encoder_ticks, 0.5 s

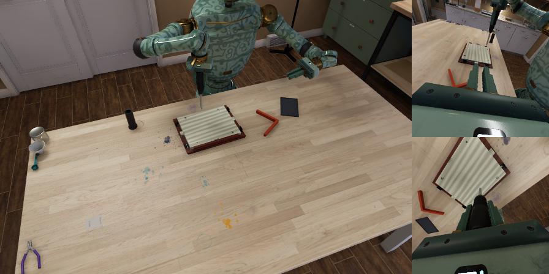R joints 117 56 -81 110 -126 135 37, 476 -272 257, 0 0 -100, -51 -86 0, 33. L joints 52 44 -21 96 149 -93 149, 530 173 223, 0 -97 -24, -100 0 0, 11. Torso joints 213. Base. Camera 1466 -570 1030, -64 20 -74, 32 95 -1
3379,2686,1130,3295,615,3578,2467,33,2644,2546,1806,3136,3748,992,3739,11,213,0,0,2048

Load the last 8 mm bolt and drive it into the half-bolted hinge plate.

3382,2873,1080,3311,587,3556,2300,0,2644,2546,1806,3136,3749,992,3738,11,213,0,0,2048
